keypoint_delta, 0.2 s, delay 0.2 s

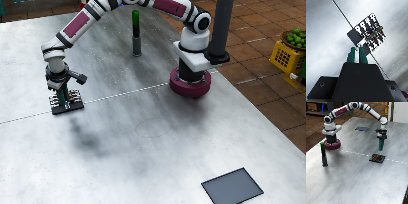R -315 662 819, -11 96 27, 35 -21 91, 11. Camera 728, 0 63 77, 100 0 0

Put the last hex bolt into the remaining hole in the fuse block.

R461526523477490519469494501
